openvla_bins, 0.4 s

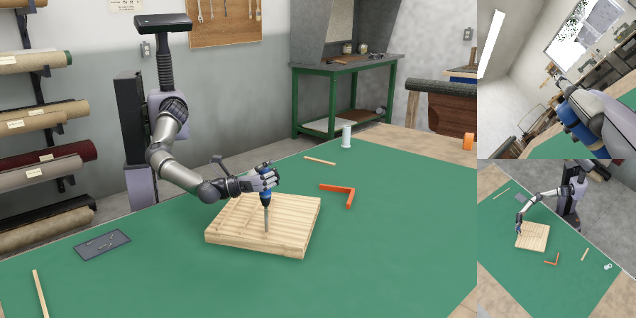R 106 27 1061, 80 -41 43, 54 17 -82, 0, tips 58 79 66, 18 44 78, 4 37 75, -9 35 72. Base. Camera 654, -4 -93 -37

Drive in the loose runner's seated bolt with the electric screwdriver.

128 124 126 128 128 128 0 128 128 128 128 127 128 128 127 127 128 127 127 128 128 128
